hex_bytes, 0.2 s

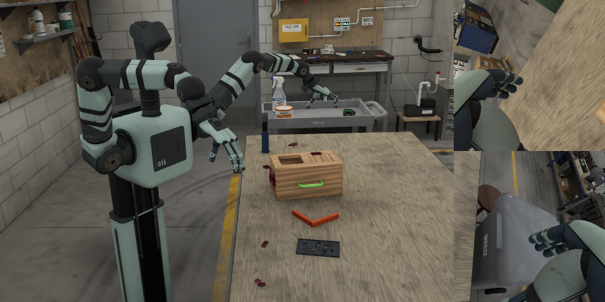R -22 419 1056, 0 100 0, 73 0 -68, 81, tips 13 -10 103, 18 89 104, 3 89 105, -11 90 102. L 392 527 1936, 0 98 19, -100 0 -2, 81, tips 12 23 96, 18 -101 97, 3 -101 98, -11 -102 95. Base. Camera 892, -2 34 94, 100 5 0

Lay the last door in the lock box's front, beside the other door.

7FB8068048008008000008008008008008008008008008008008008008077FF7FD8008008000008008008008008008008008008008008008006599E37AE
